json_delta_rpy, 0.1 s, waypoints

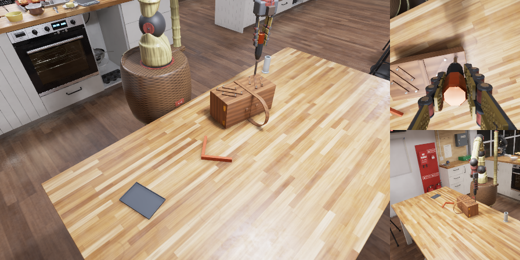R 443 314 1097, -1 -1 -100, 35 94 -1, 32. Base. Camera 1090 -684 1587, -55 49 -67, 68 73 -2

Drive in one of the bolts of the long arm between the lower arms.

{"arm": {"position": {"x": -0.7, "y": 0.0, "z": -4.1}, "rotation": {"roll": -0.6, "pitch": 0.5, "yaw": 0.1}, "grip": 0.00}, "base": {"forward": 0.0, "left": -0.6, "turn_left": 0.0}}
